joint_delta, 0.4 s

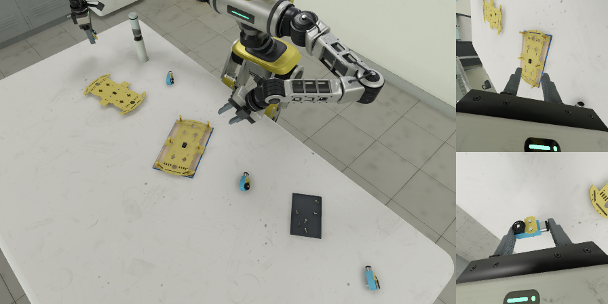R joints 109 86 -114 67 -84 88 15, 349 -623 863, -2 5 -100, 58 82 3, 63. L joints 73 73 -70 121 -74 57 -121, 411 171 935, 23 -64 -73, -20 71 -68, 41. Torso joints 333. Base. Camera 1041 673 1822, -47 -37 -80, -61 79 -1

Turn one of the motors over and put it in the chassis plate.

R481474525591582570660490 L365480498567560173402489 T499
